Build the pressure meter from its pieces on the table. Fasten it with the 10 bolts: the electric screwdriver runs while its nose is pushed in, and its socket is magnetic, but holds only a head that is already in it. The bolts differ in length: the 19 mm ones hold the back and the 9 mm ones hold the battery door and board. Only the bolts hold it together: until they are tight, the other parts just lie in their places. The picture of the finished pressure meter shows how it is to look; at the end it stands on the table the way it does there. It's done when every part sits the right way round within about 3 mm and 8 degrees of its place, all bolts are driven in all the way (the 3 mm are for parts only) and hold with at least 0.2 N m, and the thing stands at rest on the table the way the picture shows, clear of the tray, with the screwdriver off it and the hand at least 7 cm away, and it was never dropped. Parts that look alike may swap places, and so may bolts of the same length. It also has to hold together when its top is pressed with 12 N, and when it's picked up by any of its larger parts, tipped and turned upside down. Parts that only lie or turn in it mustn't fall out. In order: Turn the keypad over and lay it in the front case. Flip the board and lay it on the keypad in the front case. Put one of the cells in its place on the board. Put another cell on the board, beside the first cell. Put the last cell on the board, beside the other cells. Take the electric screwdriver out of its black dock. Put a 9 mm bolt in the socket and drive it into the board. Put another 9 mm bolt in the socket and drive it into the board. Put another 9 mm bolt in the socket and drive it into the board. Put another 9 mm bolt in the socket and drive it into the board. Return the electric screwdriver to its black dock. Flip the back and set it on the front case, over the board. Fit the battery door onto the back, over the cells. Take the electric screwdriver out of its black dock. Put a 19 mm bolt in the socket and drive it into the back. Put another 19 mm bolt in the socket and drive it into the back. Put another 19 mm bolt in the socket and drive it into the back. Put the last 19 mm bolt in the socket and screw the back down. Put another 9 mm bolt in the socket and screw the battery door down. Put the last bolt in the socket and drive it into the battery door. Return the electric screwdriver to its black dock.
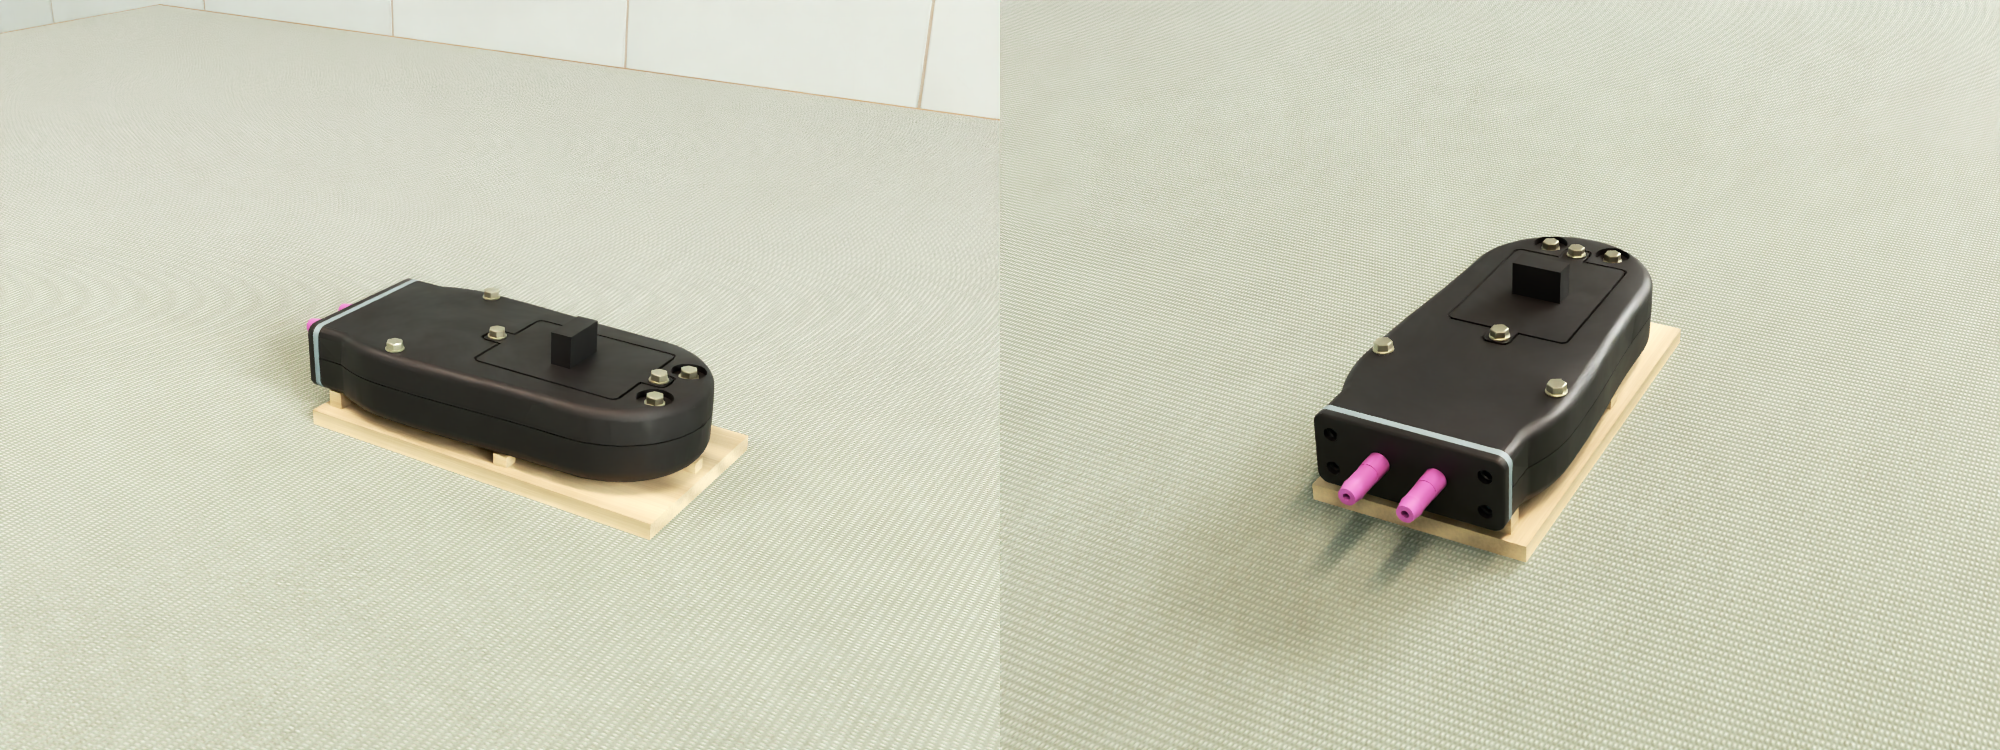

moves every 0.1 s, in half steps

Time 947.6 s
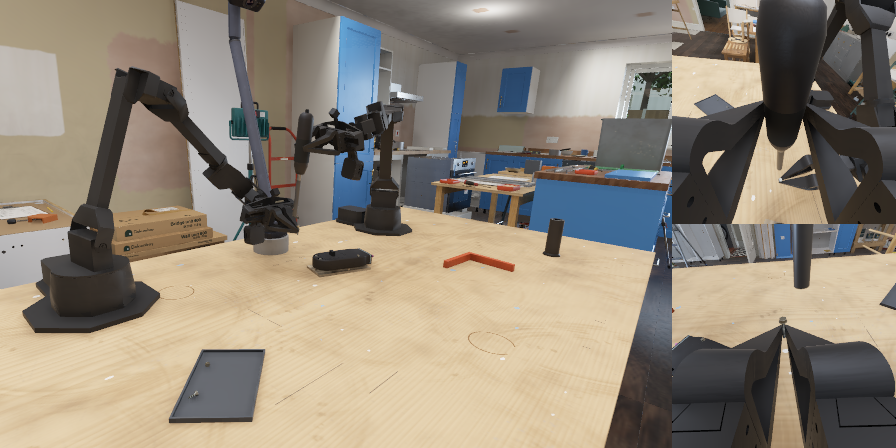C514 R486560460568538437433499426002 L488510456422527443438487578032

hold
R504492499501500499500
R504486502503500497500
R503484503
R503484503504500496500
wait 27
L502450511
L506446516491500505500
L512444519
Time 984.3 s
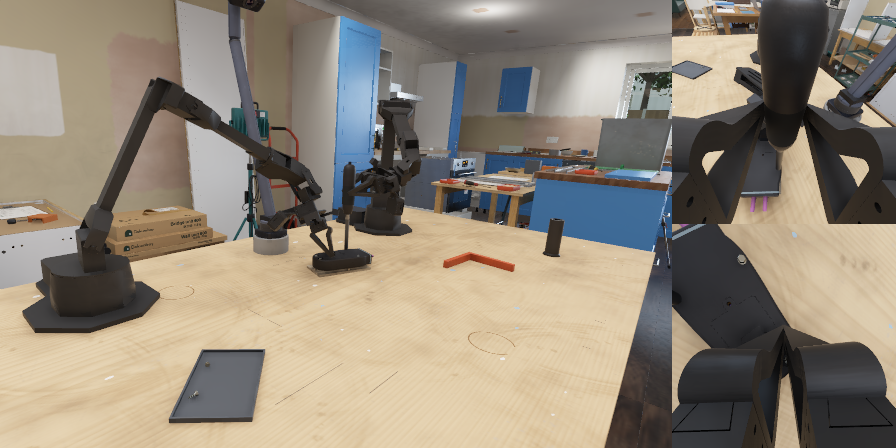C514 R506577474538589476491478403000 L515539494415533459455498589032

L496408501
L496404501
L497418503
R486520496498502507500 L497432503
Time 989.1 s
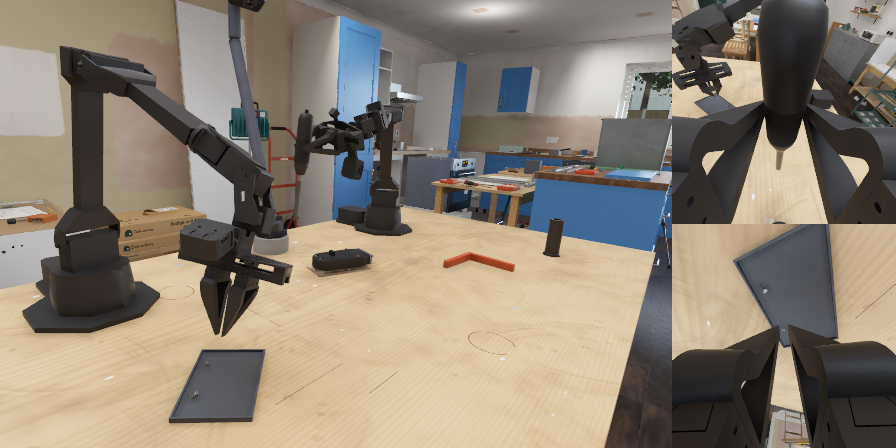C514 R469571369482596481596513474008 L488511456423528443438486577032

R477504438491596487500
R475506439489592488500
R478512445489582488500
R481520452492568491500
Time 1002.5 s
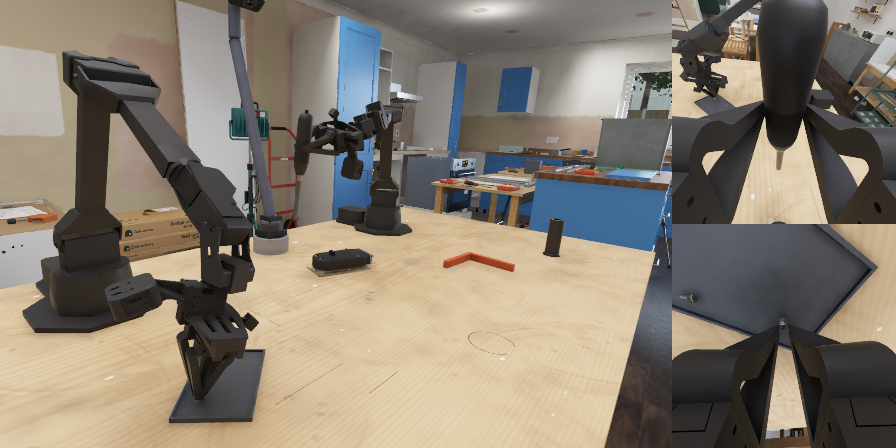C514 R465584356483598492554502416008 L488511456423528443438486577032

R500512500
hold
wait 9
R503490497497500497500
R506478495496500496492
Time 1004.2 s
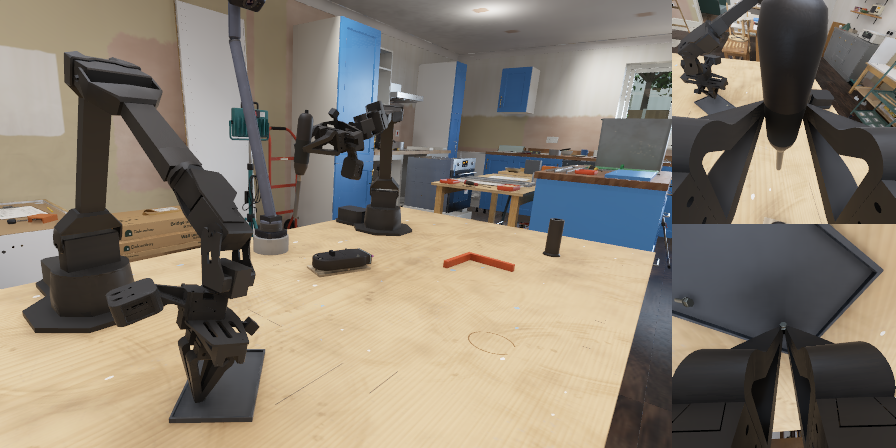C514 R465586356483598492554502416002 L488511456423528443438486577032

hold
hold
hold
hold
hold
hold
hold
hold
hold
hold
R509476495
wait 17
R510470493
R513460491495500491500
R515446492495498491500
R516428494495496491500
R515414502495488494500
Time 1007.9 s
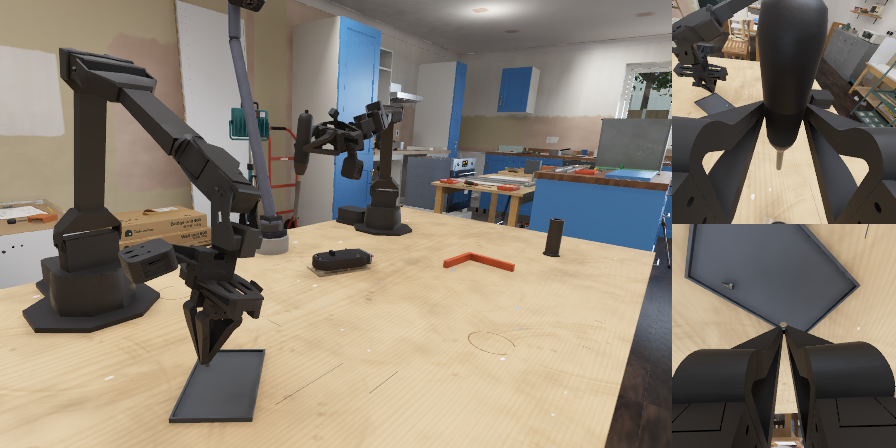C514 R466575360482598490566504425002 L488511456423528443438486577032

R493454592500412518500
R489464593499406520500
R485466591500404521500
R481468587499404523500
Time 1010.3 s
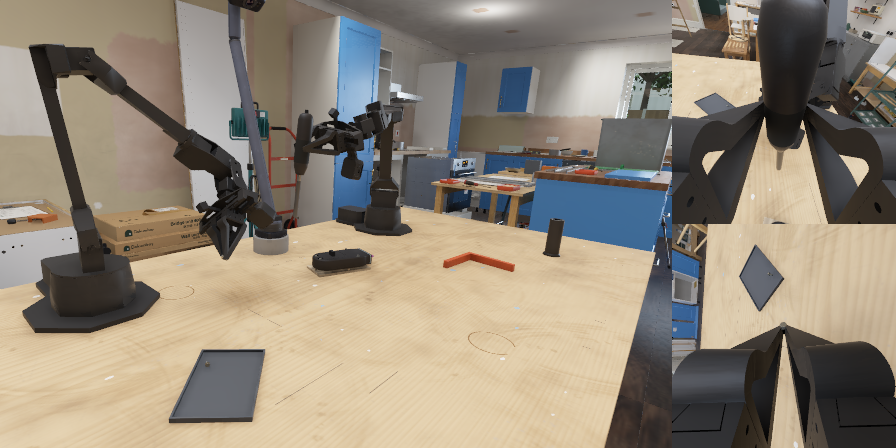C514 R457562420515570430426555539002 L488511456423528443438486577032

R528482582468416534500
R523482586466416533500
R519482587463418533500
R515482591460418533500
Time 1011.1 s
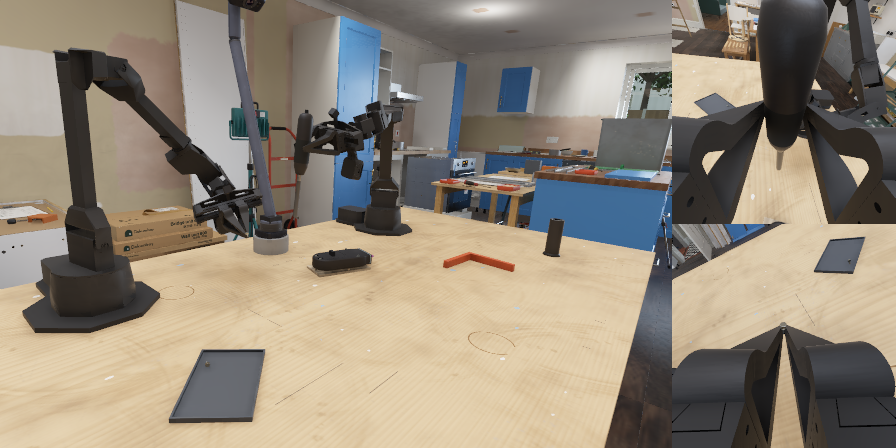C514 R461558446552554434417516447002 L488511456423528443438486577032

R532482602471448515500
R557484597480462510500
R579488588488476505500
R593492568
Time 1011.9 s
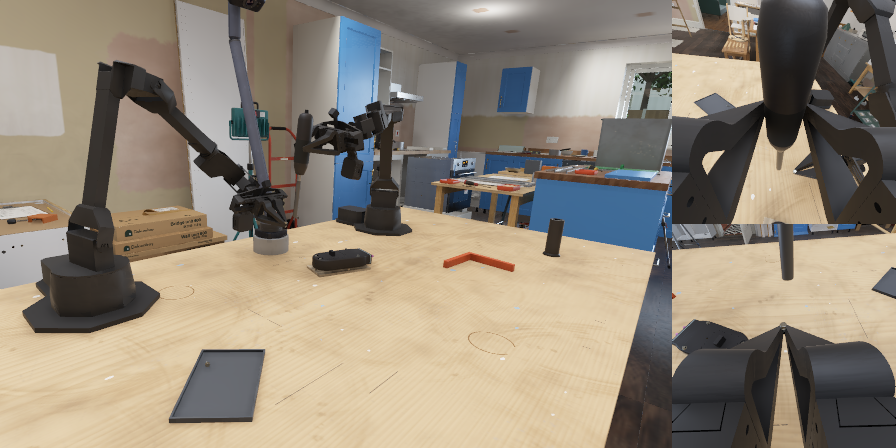C514 R480558464564549441433499426002 L488511456423528443438486577032

R547500474
R535500476
R527498482
R516498488499498499500
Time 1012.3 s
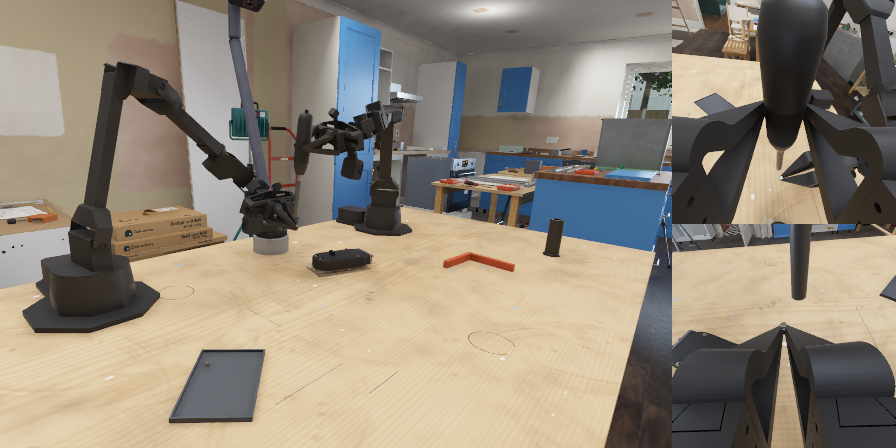C514 R485558461564549441433499426002 L488511456423528443438486577032

hold
R506494497500498500500
R504488502503500497500
R504484502
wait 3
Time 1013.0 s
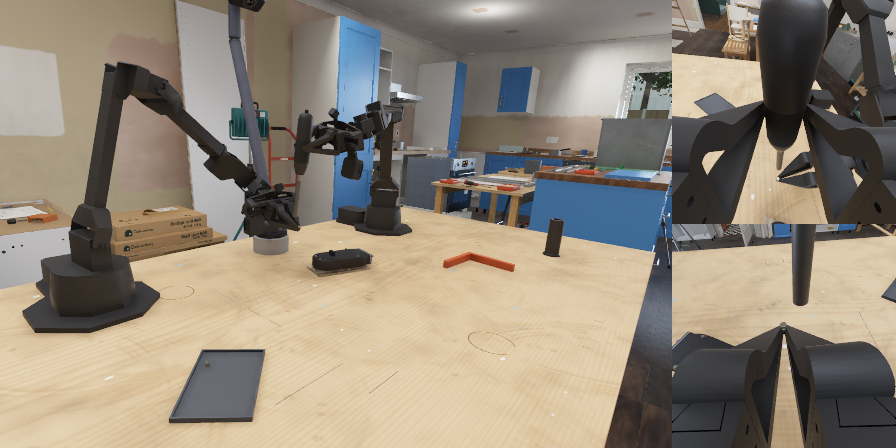C514 R487558460564549441433499426002 L488511456423528443438486577032

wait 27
L502450511
L506444516490500507500
L512440522
L516444524
L521448527488500508500
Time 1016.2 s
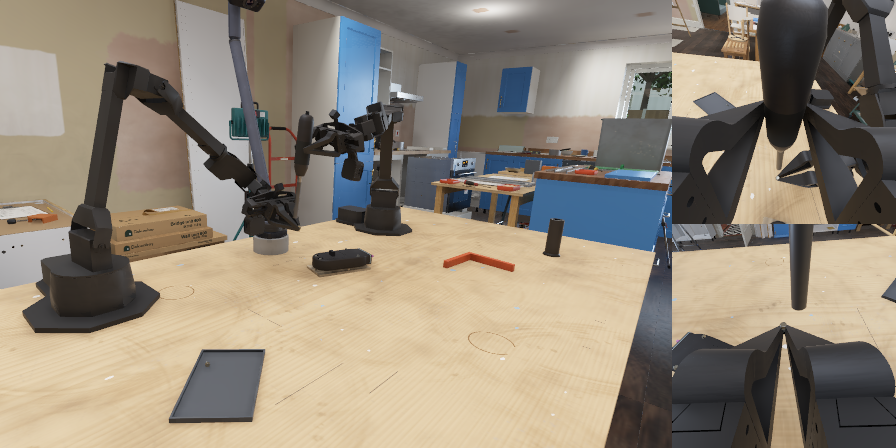C514 R487558460564549441433499426002 L488511456422528443438486577032

L522446528488502508500
L521448527
L518450524488500508500
L514448522488500508500
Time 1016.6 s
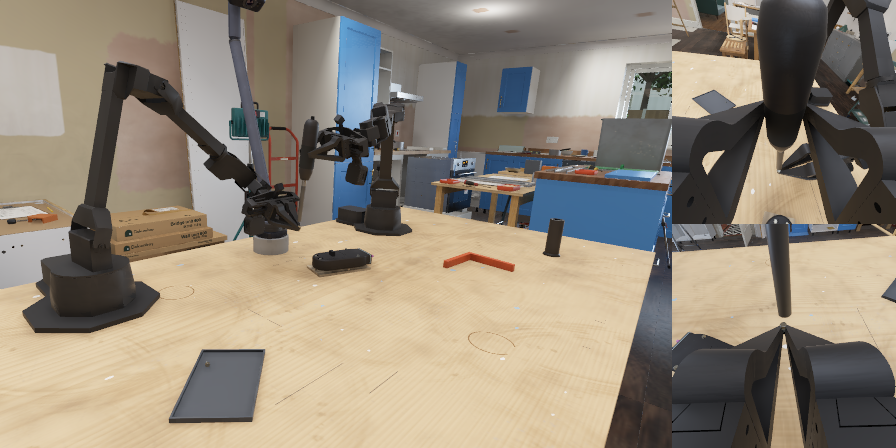C514 R487558460564549441433499426002 L491514458422527444439485578032

L510446520
hold
hold
hold
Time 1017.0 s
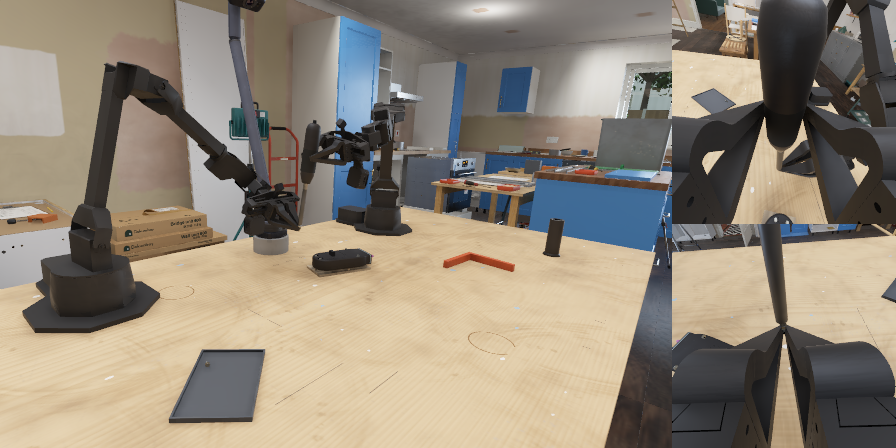C514 R487558460564549441433499426002 L492515458421527444439484578032

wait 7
L502438517
L499446514490500504500
L498456513
L498468510493498504500
L498478507496498504500
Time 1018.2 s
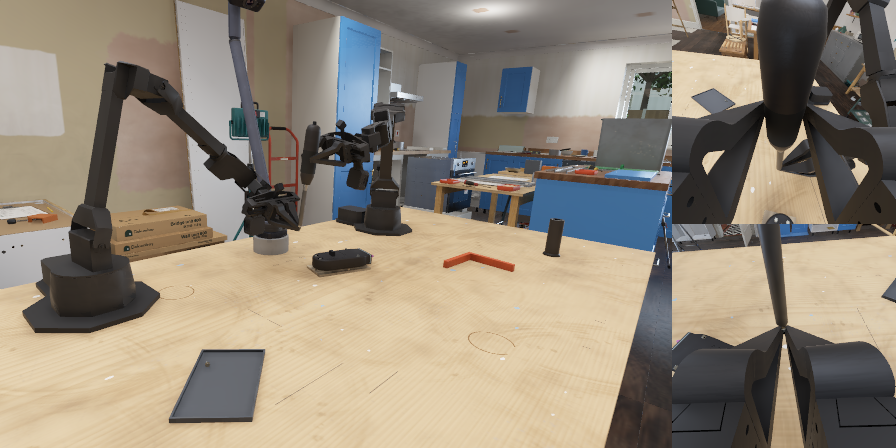C514 R487558460564549441433499426002 L492516458421527444439485578032

R504480502503500495500 L498486504497498503500
L496488504499500501500
R507476502502498493500 L494490505
R508474500 L491488505499504501500
R507470499503494492500 L493482504497506503500
R509468498503486492500 L491480505494514503500
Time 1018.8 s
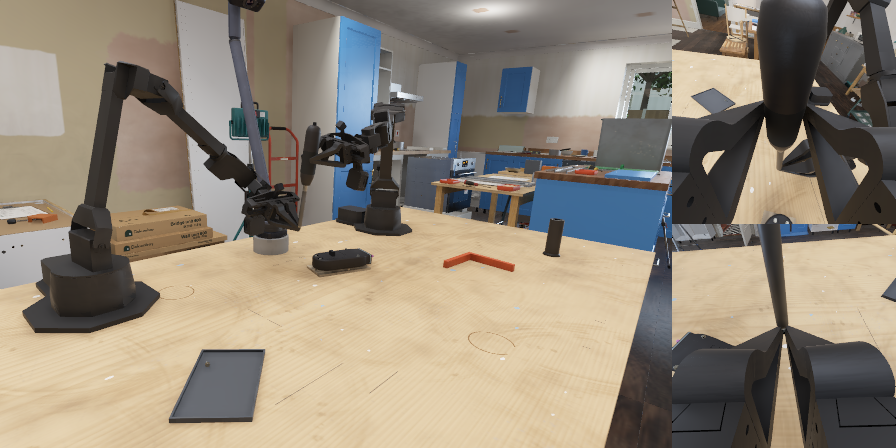C514 R487558460564549441433499426002 L492516458421526444440484578032

R507468496505476490500 L490480504493526501500
R507464496505466490500 L487480506492536500500
R509464498506456489500 L487482506490544501500
R509466498505452490500 L487482506490548501500
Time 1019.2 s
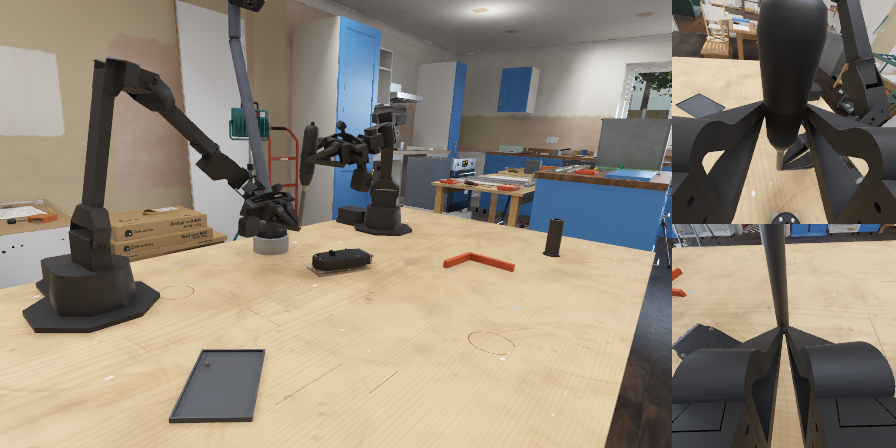C514 R487558460573549451445500417002 L491516459414526456452488587032

R509466498505450490500 L488484508490550501500
R510466499506448489500 L487484509490550501500
R510464499505448488500 L488484511489552499500
R507466499505450488500 L488482511490550501500
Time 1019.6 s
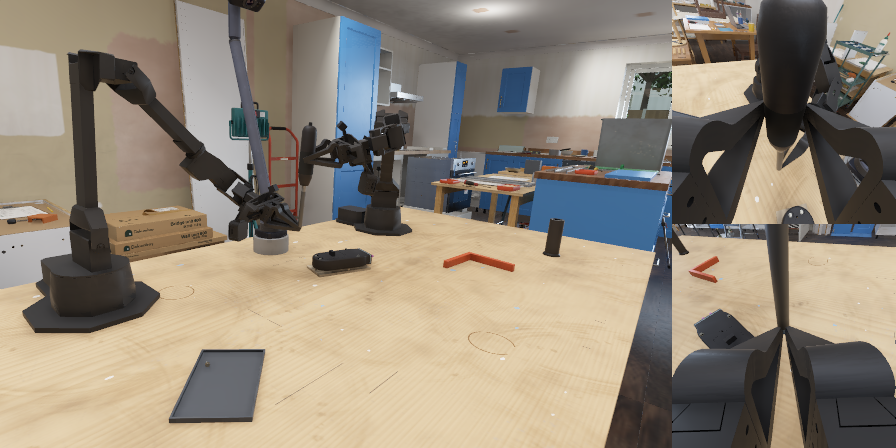C514 R488558460583548473468501405002 L489516460405525479476491597032

R507466499503452489500 L489484512490548501500
R506466500505460490500 L487484512492540500500
R506468500503470492500 L481484514490530495500
R504470499 L475482517491520492500
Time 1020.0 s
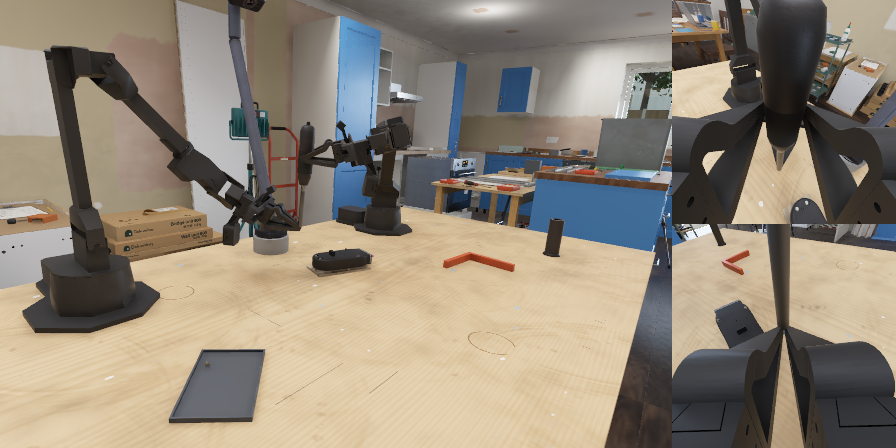C514 R488558460588547492490502401001 L489516461403526499498494600032

R503472497 L471480518492512491500
R503474495505498493500 L472466522492508494500
R503474492 L476440527490504498500
R503476489 L480428529490504501500
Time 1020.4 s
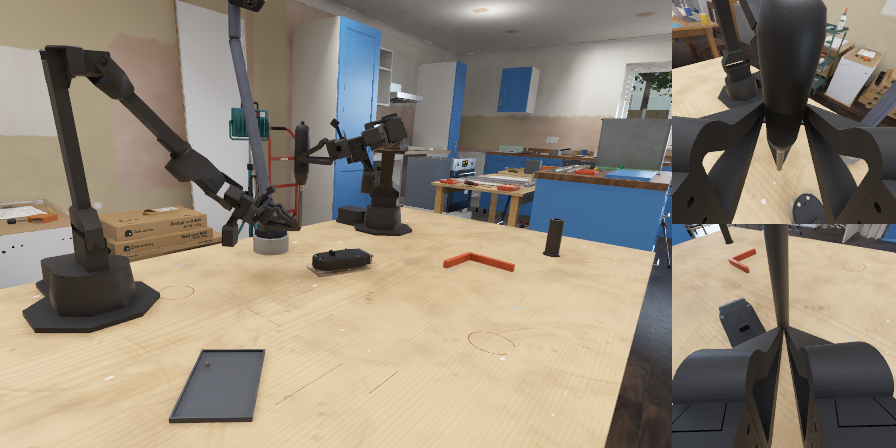C514 R488558460588547495494502400001 L487516462405530502501497600032

L484426527
L484426527
R502482490504504496500
hold
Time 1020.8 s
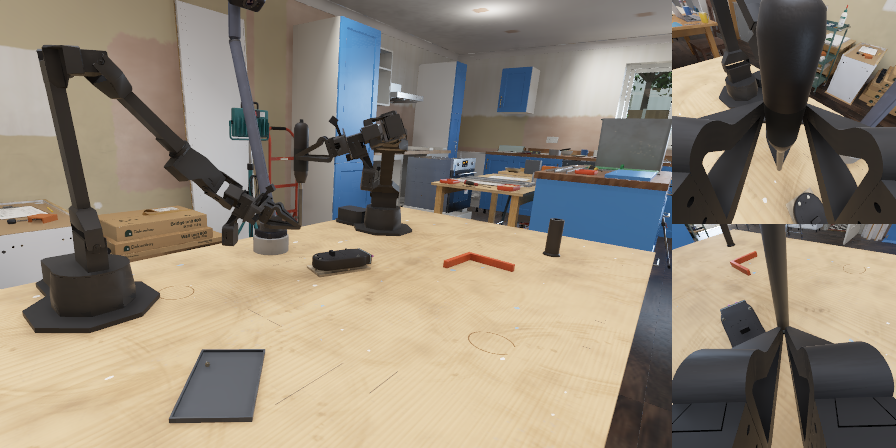C514 R488557459589546496494503400001 L486515462405532502502498600032

L486434526493502507500
hold
hold
hold
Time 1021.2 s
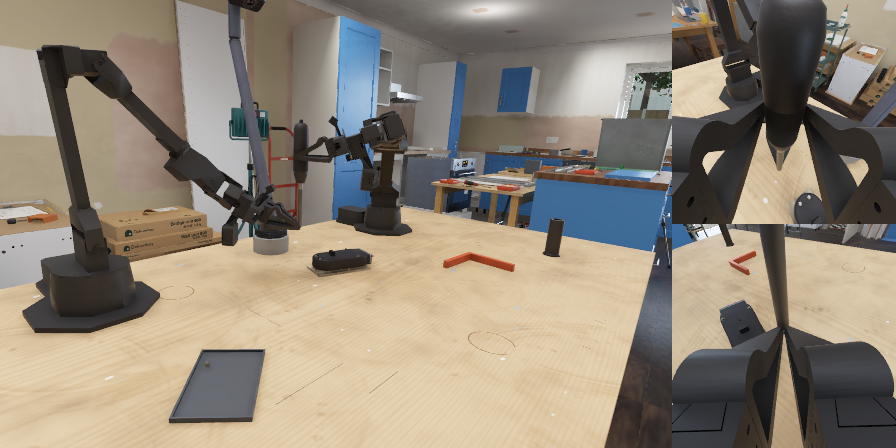C514 R488557459588547496494503400001 L486515462405532502501498600032

hold
hold
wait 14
R503482495 L489434523
R504482499 L495442518493502504500
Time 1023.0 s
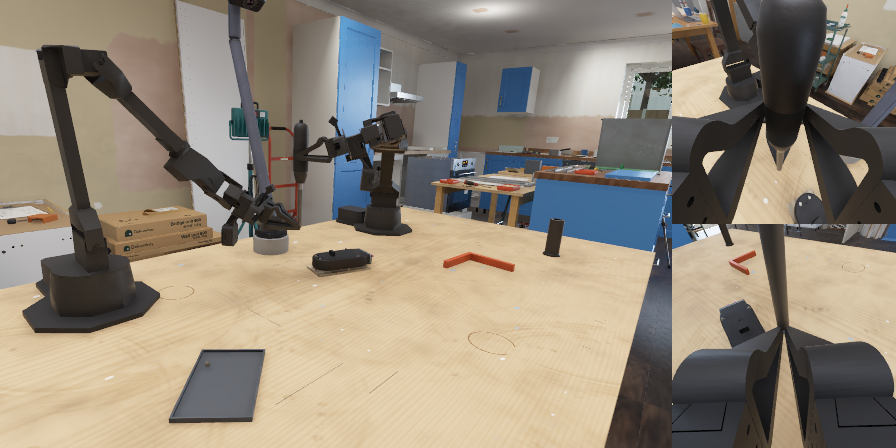C514 R488557459588547496494503400001 L486515462405532502502499600032

R505482503503500495515 L498450513491500505500
L499450511
L499452511491500505500
hold
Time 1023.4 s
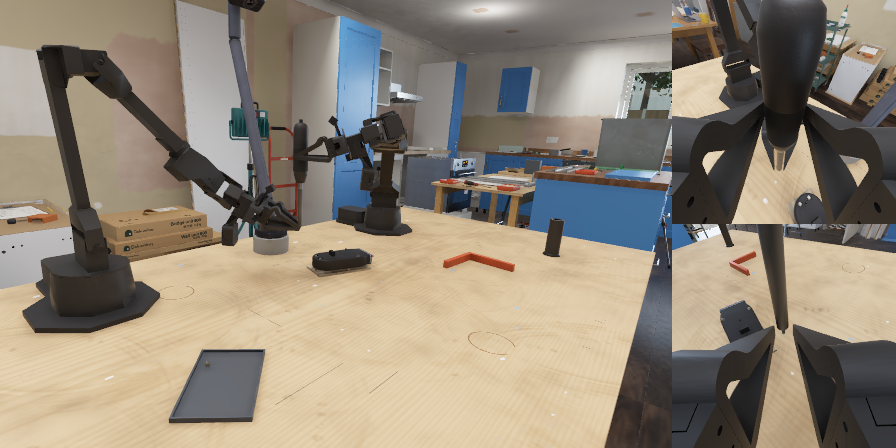C514 R488557459588546496494503400016 L486515462405532502502498600032

hold
hold
hold
hold
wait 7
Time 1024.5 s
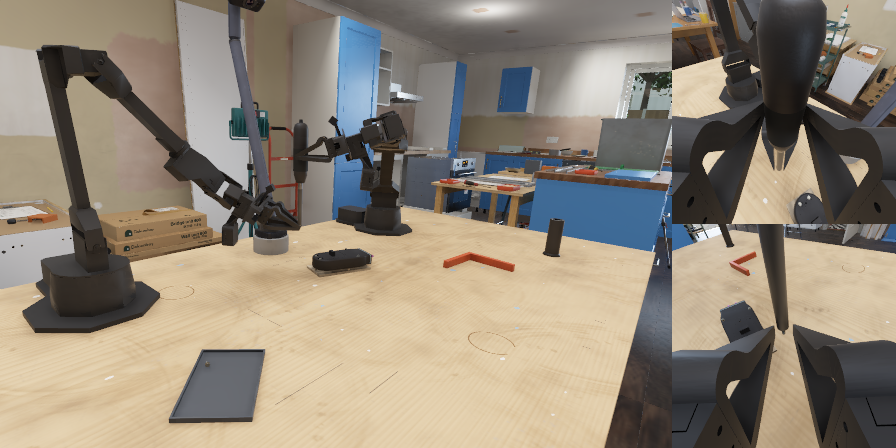C514 R488557459589546496494503400016 L486515462405532502502498600032

hold
hold
hold
hold
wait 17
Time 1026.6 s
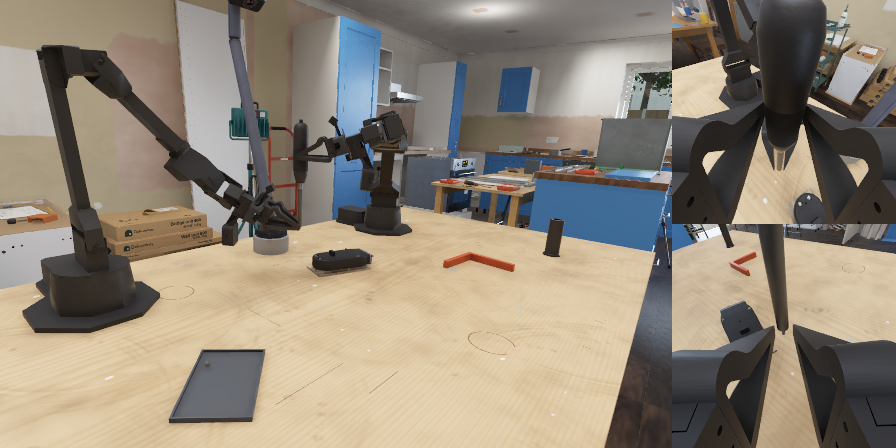C514 R488557459589546496494503400016 L486515462405532502502498600032

hold
hold
hold
hold
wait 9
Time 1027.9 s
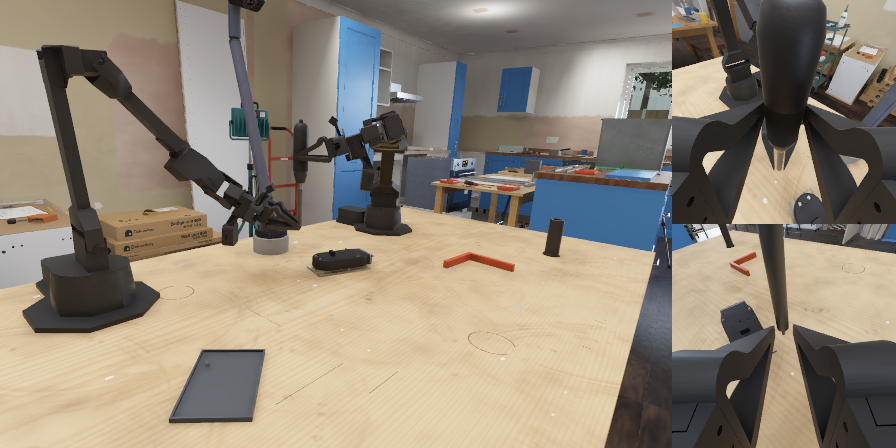C514 R488557459589546496494503400016 L486515462405532502501498600032

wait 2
R500484503
R483482502 L500454508493500504500
R463482501 L500452506494500505500
R449482500 L500448506
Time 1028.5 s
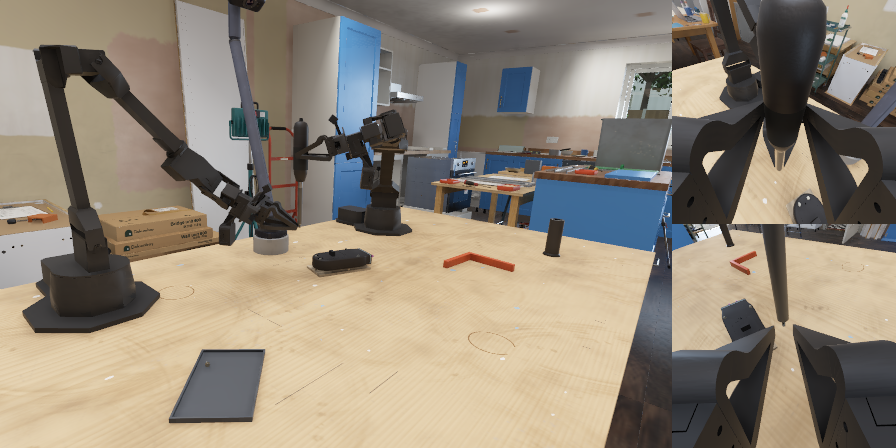C514 R485557460588546496493503400016 L486514462405532502501498600032

R449484500503500497484 L503444506
R471490510503500500500 L509436510491496505500
R499496520501502504500 L519426515491490505500
R529502533499502511500 L536426519493480507500
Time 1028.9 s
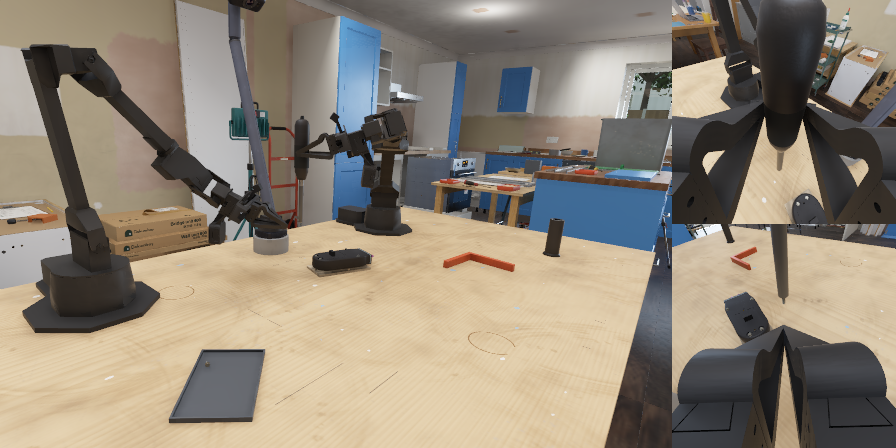C514 R481557461588548495493503400000 L487514461405531500499496600032

R555508550499502517500 L554418527493472507500
R574520562500500524500 L569424538493462507500
R587528573503498527500 L580446547497458505500
R592540576504496529500 L582472556500456503500
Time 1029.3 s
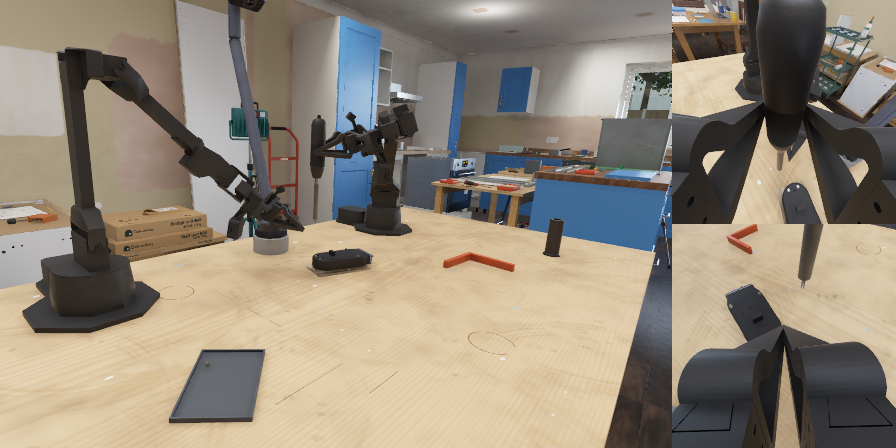C514 R491561469580559495494500400000 L497513464406531484481492598032

R589548576507494526500 L580492563503458500500
R580552565507494520500 L573508566503462497500
R566550553508496515500 L564518569503466497500
R549544537505496509500 L553524562502472496500
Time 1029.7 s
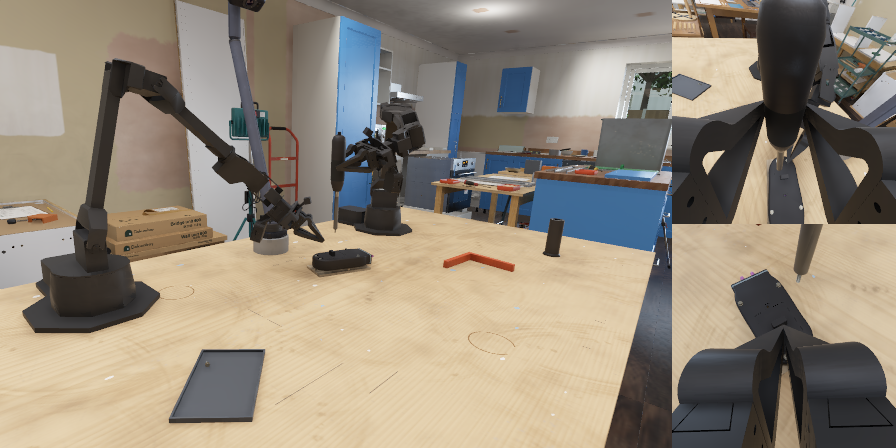C514 R502571479572569498497501400000 L508522472412536469462486592032

R533536522 L542524553500476497500
R516528509501498501500 L529516538
R508520503500500500500 L518508527494488500500
R504510502 L511508515496494501500
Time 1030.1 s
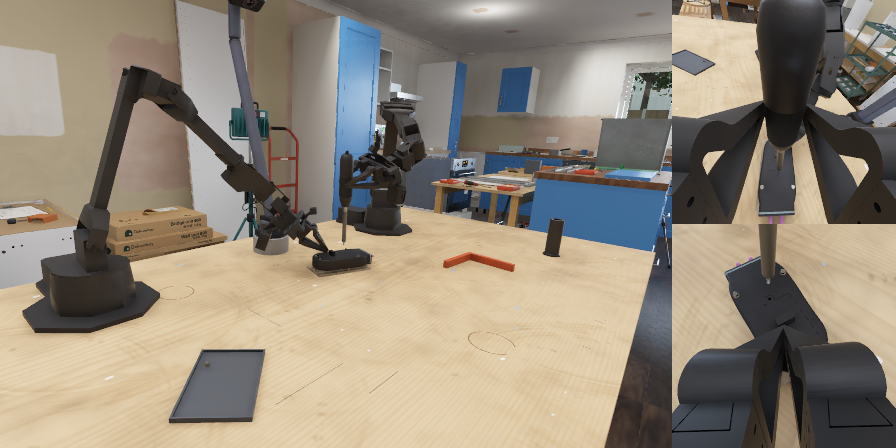C514 R504576480571571499497501400000 L512531477415539464455484588032

R504504502 L505508506497496503500
L503496503497496503500
hold
hold
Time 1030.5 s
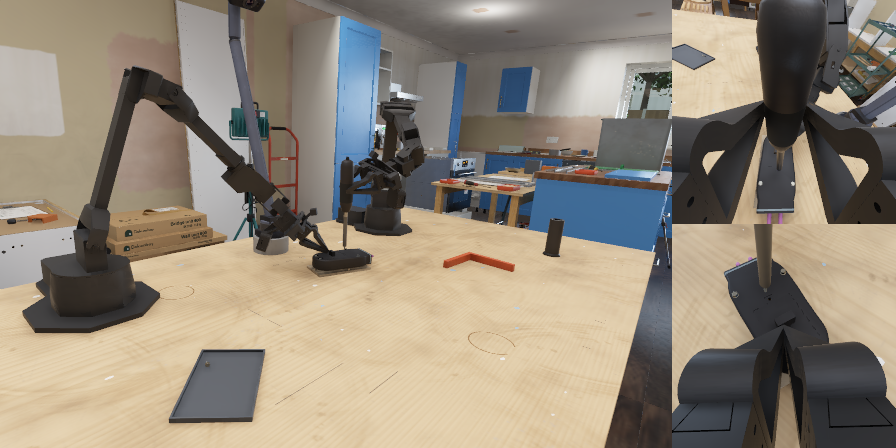C514 R504577480571570498497501400000 L513535478416540463454483587032

hold
hold
hold
hold
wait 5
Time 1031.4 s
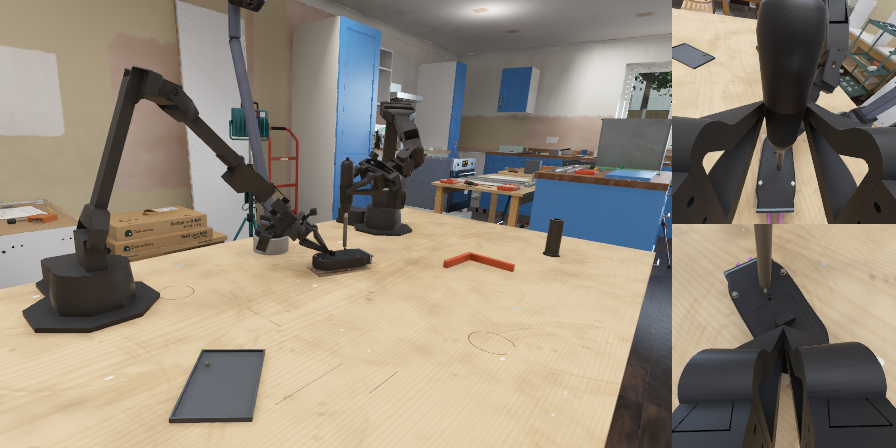C514 R504577480571570498497501400000 L513535478416540463454483587032

hold
hold
hold
hold
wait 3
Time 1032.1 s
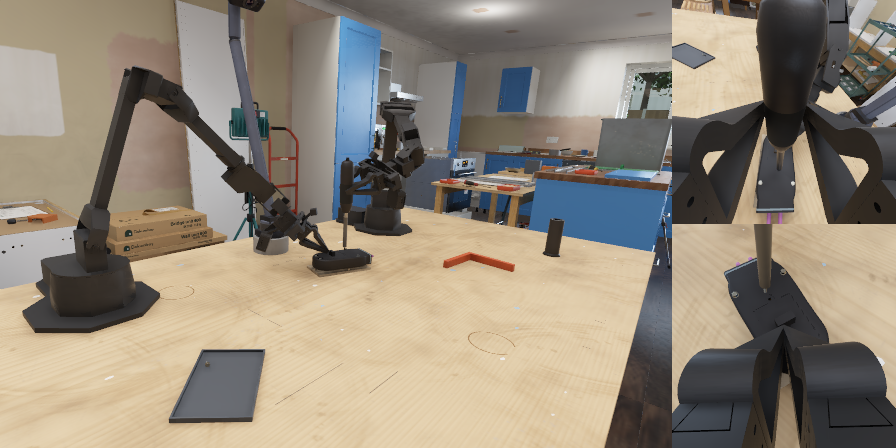C514 R504577480571570498497501400000 L513535478416540463454483587032

hold
hold
hold
hold
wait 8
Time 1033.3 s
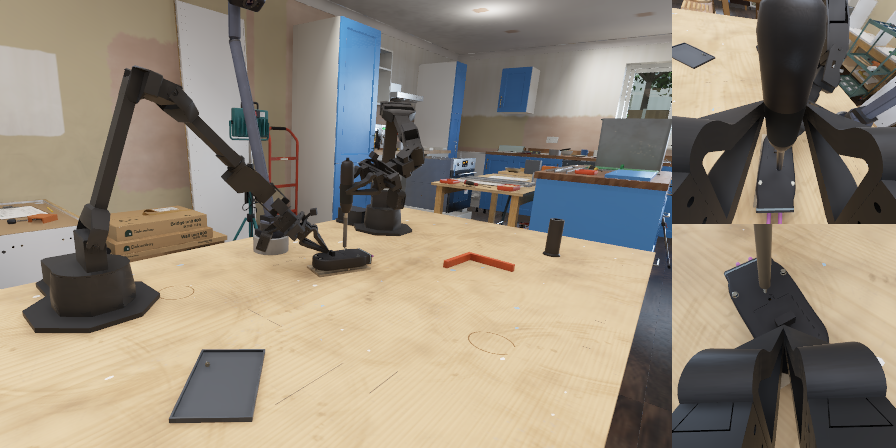C514 R504577480571570499497501400000 L513535478416540463454483587032

hold
hold
hold
hold
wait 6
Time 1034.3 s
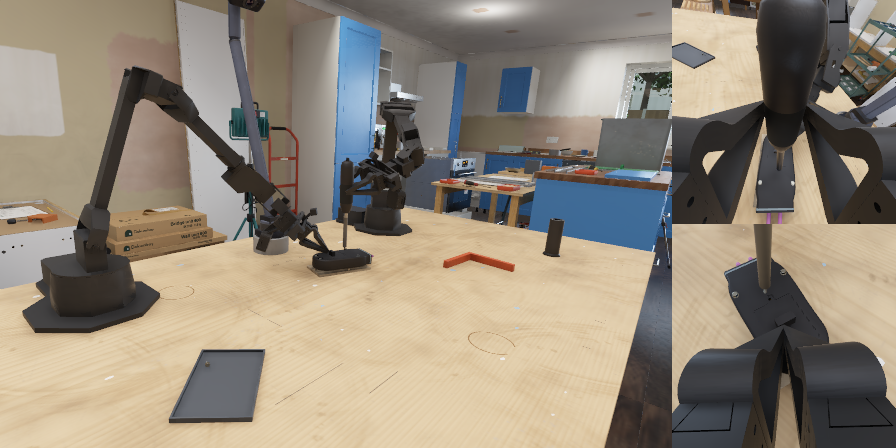C514 R504577480571570499497501400000 L513535478416540463454483587032

hold
hold
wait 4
L501484499496500504500
L501488499494500505500
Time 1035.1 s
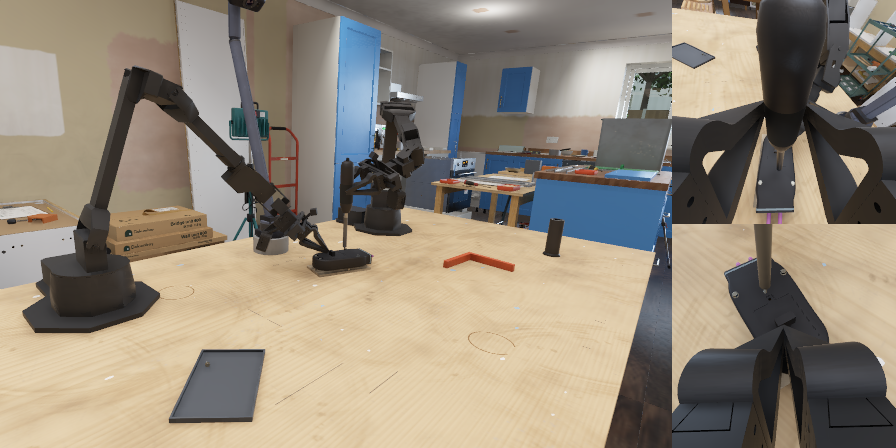C514 R504577480571570499497501400000 L513535478416540463454483587032

L501494499
L501498499
L500498500497498503500
L497496500
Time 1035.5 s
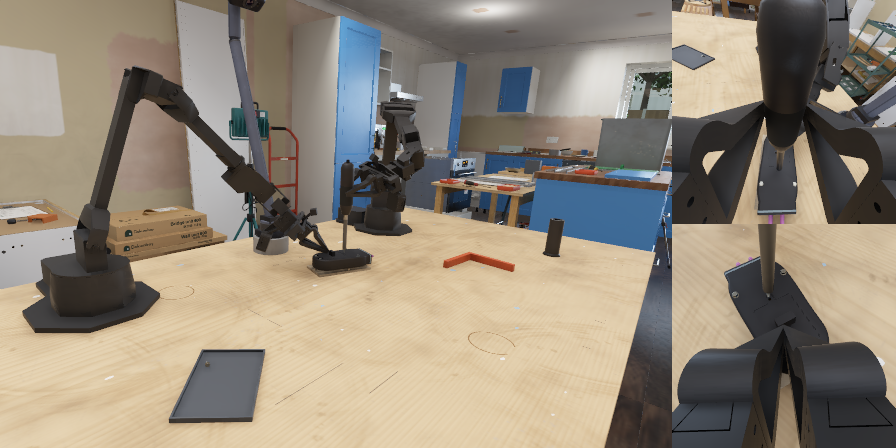C514 R504577480571570499497501400000 L513537478416539463454484588032

L497496500497498503500
L494494500
L494494500
L494494500
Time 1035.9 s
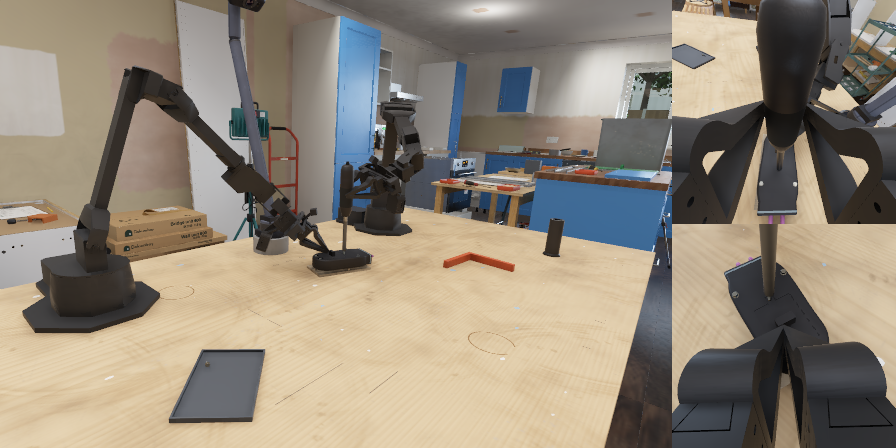C514 R504577480571570499497501400000 L513538478416539462454485587032

L496490496497500503500
L498484491494500503500
L499480490
L498476489493500501500
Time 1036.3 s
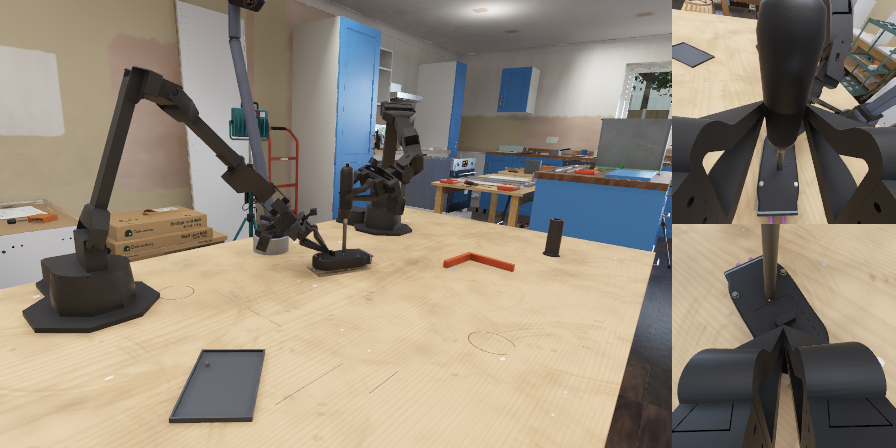C514 R504577480571570499497501400000 L513539478416539463454484587032

hold
hold
L500468497487500501500
L503460506484498501500
